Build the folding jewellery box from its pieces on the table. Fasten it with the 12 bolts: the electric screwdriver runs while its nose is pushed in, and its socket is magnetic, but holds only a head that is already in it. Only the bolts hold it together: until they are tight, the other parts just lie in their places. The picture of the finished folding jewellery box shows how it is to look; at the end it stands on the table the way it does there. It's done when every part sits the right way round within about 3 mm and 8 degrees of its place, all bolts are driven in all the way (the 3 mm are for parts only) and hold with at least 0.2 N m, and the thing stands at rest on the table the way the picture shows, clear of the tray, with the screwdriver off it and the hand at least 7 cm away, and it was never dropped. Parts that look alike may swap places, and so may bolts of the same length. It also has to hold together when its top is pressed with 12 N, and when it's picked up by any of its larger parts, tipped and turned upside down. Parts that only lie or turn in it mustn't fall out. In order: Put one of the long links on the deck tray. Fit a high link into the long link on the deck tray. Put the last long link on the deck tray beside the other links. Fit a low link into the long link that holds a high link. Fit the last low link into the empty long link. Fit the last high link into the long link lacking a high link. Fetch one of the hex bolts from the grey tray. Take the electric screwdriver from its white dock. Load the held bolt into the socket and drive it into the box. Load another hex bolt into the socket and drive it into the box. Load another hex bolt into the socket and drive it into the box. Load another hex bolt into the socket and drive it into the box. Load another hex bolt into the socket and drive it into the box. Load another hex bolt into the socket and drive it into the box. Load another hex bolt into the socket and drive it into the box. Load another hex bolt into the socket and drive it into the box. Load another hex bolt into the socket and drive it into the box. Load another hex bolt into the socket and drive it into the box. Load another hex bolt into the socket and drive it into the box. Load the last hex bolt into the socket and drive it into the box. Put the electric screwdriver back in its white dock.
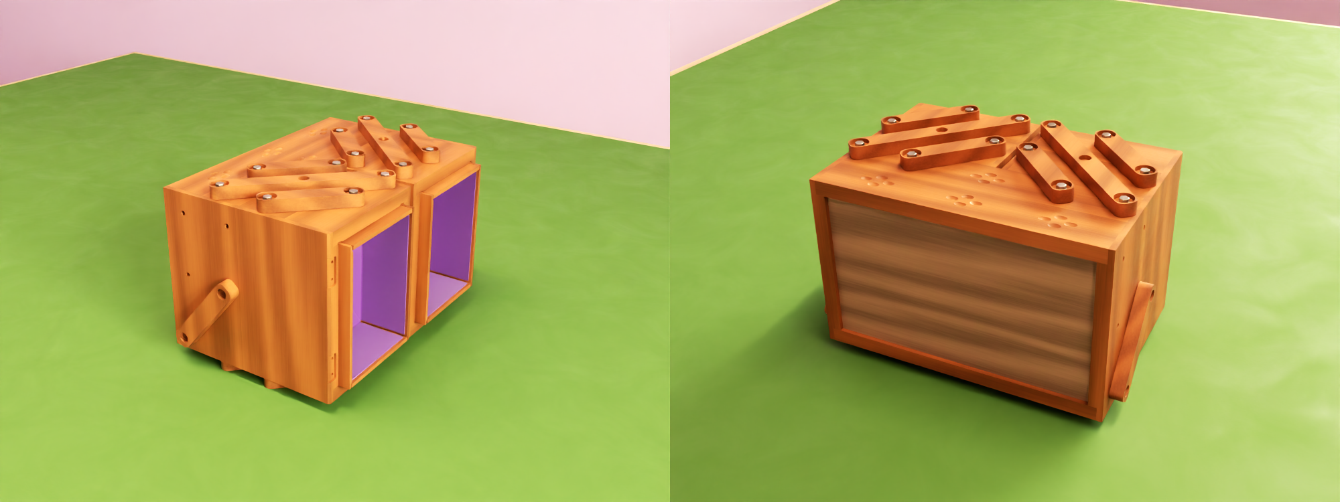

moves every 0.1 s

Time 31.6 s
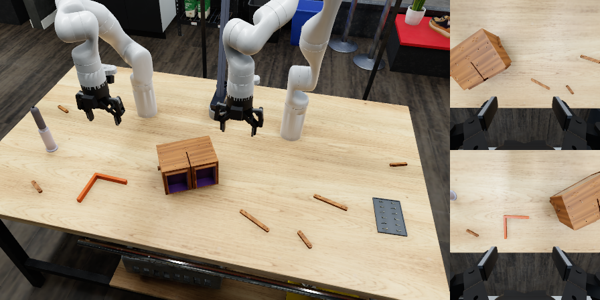C545 R406689467500600500598500479085e372602538 L512689455500600500598500479086e571592504

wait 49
L500500500500500500460
L500504497500497500460
L500509492500494500460
L501519484500487500500
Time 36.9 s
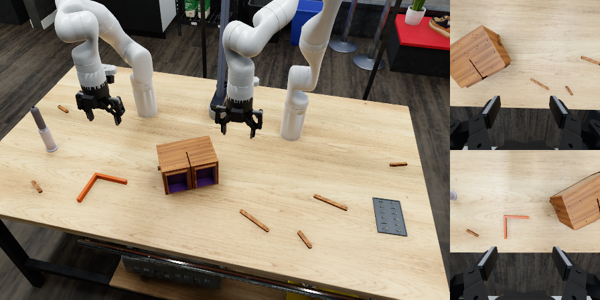C545 R406689467500600500598500479085e372602538 L513691454500600500599500483068e570593503

L501528475500480500468
L503536469500476500500
L504538465500475500500
L504539465500475500500
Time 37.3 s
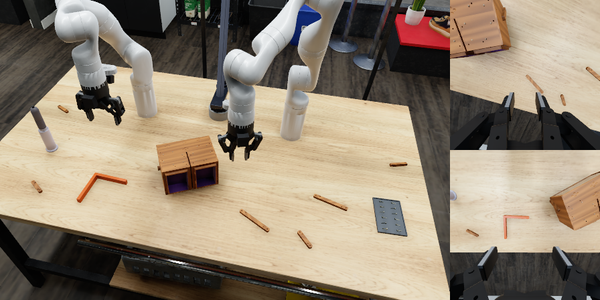C545 R406689467500600500598500479085e372602538 L513706441500600501599500517036e567598491

L504540466499476500500
L504540466499478501500
L503539465499480501500
L504539465499482500500
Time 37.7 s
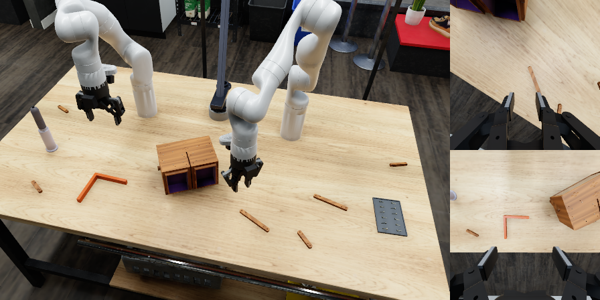C545 R406689467500600500598500479085e372602538 L515723426500600501587500549036e562606477

L503540466499484500500
L503540466499485500500
L502540466499487500500
L502538467499489500500
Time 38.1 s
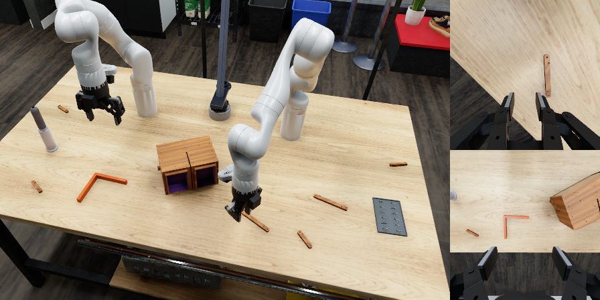C545 R406689467500600500598500479085e372602538 L517740411501600501574499568036e557618463

L503535469499491501500
L503527476499494501500
L504519484499496500500
L502509491499498500500
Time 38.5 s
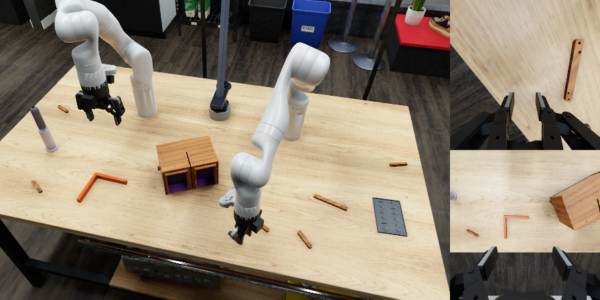C545 R406689467500600500598500479085e372602538 L518753401500600501566499575036e555629454

hold
L499500500
hold
hold
hold
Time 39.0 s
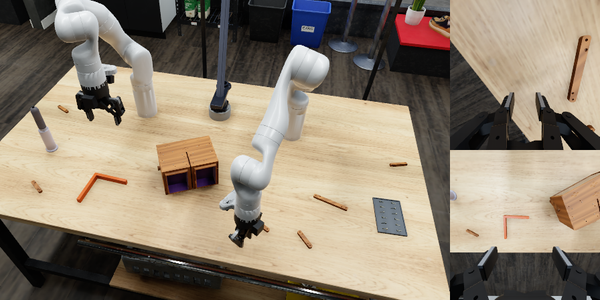C545 R406689467500600500598500479085e372602538 L518754400500600500566500575036e555630454

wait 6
L501500501
L504501504
L509501509
L515501516
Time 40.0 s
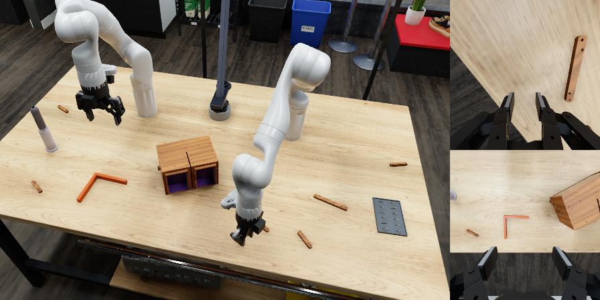C545 R406689467500600500598500479085e372602538 L520754402500600500566500575036e556628455

L520501523
L525501528
L526503529
L523509525
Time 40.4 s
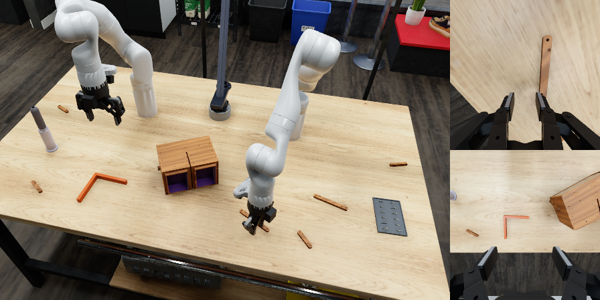C545 R406689467500600500598500479085e372602538 L530755413500600500566500575036e562620460

L516513519
L508512510
L502508503
L500505501
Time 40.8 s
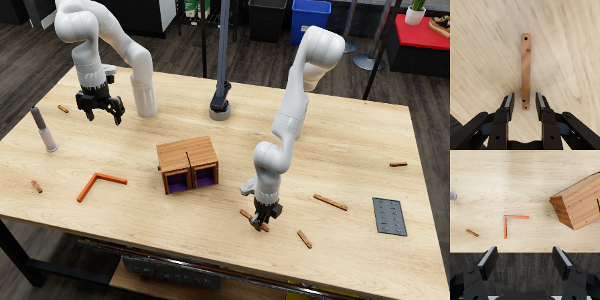C545 R406689467500600500598500479085e372602538 L534760418500600500566500575036e564620460

hold
hold
L500500500500500500464
hold
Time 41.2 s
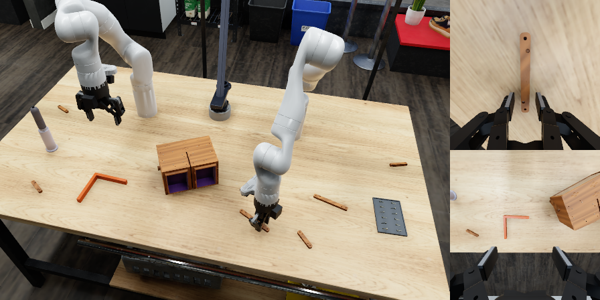C545 R406689467500600500598500479085e372602538 L534760419500600500566500575029e564620460

hold
hold
hold
hold
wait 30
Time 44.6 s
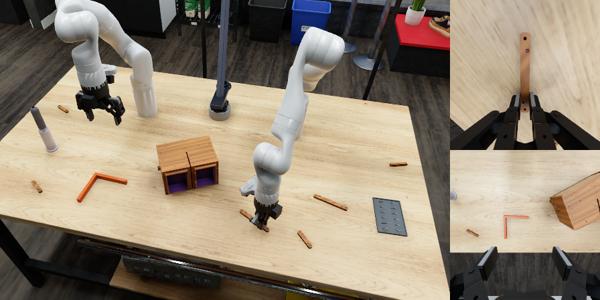C545 R406689467500600500598500479085e372602538 L534760419500600500566500575013e564620460

R502497500500504498500 L500495499
R505493499499510494500 L499488499
R508486497499519488500 L498476499501496503500
R513479496499528482500 L497466502502491506500e515483516
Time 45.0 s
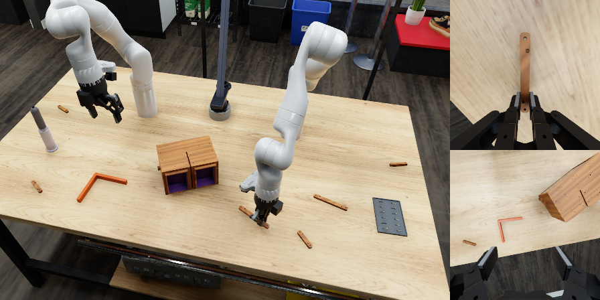C545 R409685466513599498590488459085e371601541 L534753419497600501563501578013e566618462

R516475494501533478500 L496456502504483510500
R518476493504534476460 L493451503507476515500
R519479493507534474460 L493448503510472517500
R522480492510533473460 L492446504512472518500
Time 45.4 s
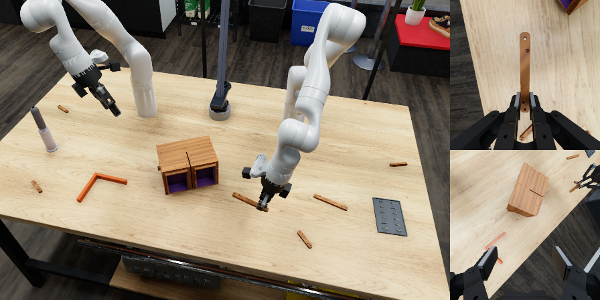C545 R416675464543590491550468420080e368600548 L530731420476597505531502595013e577609472

R524484491513532472500 L492446505514473518500
R527488491515530472464 L492447504515475518500
R529491490517528472500 L490447506516477518500
R530494489519526471500 L489448508518479518500
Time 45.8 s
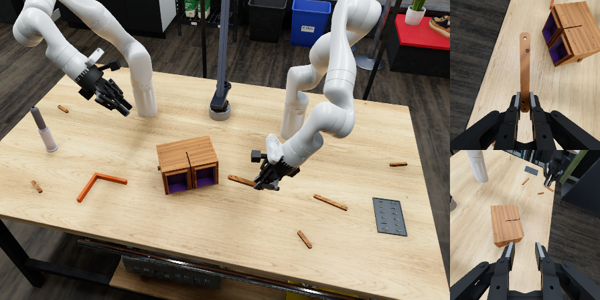C545 R428671460570569485498481402034e362603549 L526708422449585511496485599013e588605480

R530497489522524470500 L485448511519481519500
R531498489524522470500 L480450514520483520500
R532499490525519470500 L473454518520486521500
R531500491526516470500 L468460522520489523500
